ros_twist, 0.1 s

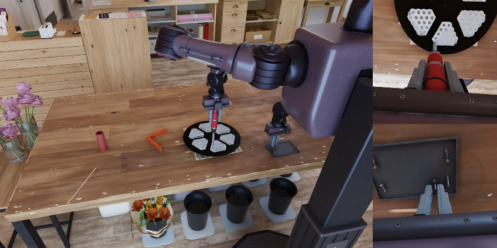R 411 -82 784, 0 0 -100, -7 100 0, 8. L 419 249 978, 0 0 -100, -1 -100 0, 29. Base. Camera -520 563 1644, 80 -16 -58, -20 -98 -1

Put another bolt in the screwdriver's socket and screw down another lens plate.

right_twist: {linear: {x: -0.002, y: 0.003, z: -0.013}, angular: {x: 0.00, y: 0.00, z: 0.00}}
right_gripper: {position: 0.009}
left_twist: {linear: {x: 0.000, y: 0.004, z: -0.005}, angular: {x: 0.00, y: 0.00, z: 0.00}}
left_gripper: {position: 0.000}
cmd_vel: {linear: {x: 0.000, y: 0.000}, angular: {z: 0.00}}
